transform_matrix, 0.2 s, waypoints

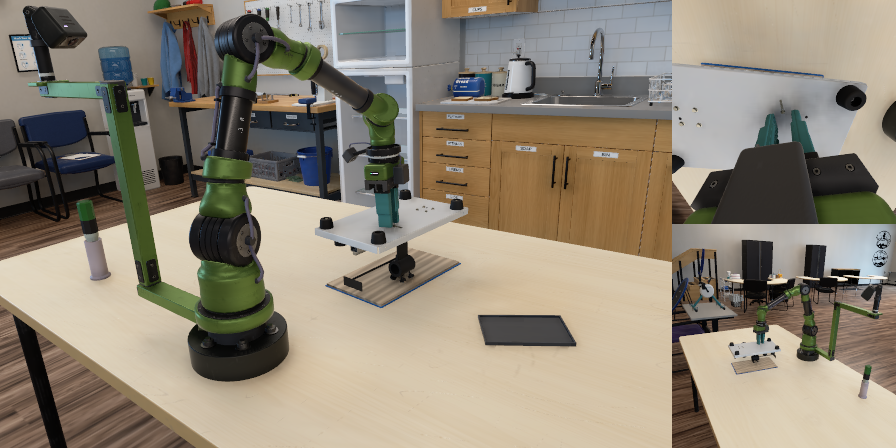R 363 -66 913, 1 -5 -100, -98 -19 0, 22. Camera -481 -666 1258, 71 63 -32, 65 -76 -6
matrix: 0.186 -0.983 0.012 0.363 -0.981 -0.186 -0.050 -0.066 0.051 -0.002 -0.999 0.913; gripper: 0.022

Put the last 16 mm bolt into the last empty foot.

matrix: 0.184 -0.983 0.012 0.363 -0.982 -0.185 -0.050 -0.066 0.051 -0.002 -0.999 0.911; gripper: 0.019
